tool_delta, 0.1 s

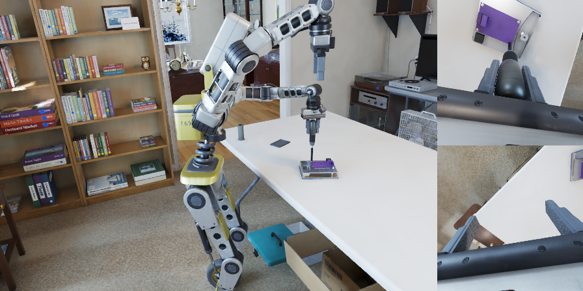R 312 212 1115, 0 100 0, 16 0 99, 110. L 434 601 1620, 0 100 0, -100 0 -5, 36. Base. Camera 1580, -3 37 93, 100 8 0

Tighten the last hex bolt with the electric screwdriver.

R500500500 L500500505500500500484 B500500500
